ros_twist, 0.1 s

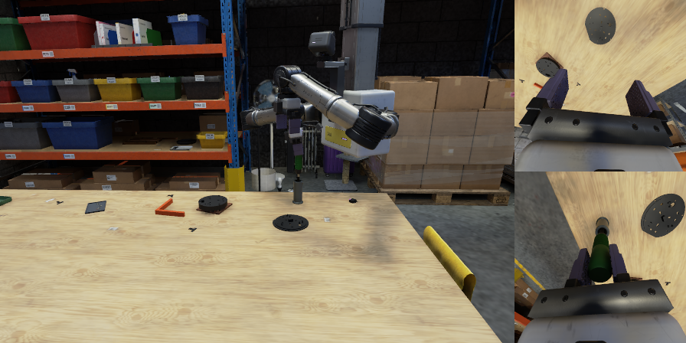R 313 51 236, -14 8 -99, 50 87 0, 30. L 448 226 377, 0 0 -100, 0 100 0, 94. Base. Camera 937 1258 583, -32 -90 -31, -94 35 -3

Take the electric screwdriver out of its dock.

right_twist: {linear: {x: 0.007, y: -0.002, z: 0.152}, angular: {x: 0.00, y: 0.00, z: 0.00}}
right_gripper: {position: 0.000}
left_twist: {linear: {x: 0.000, y: 0.000, z: 0.000}, angular: {x: 0.00, y: 0.00, z: 0.00}}
left_gripper: {position: 0.094}
cmd_vel: {linear: {x: 0.000, y: 0.000}, angular: {z: 0.00}}
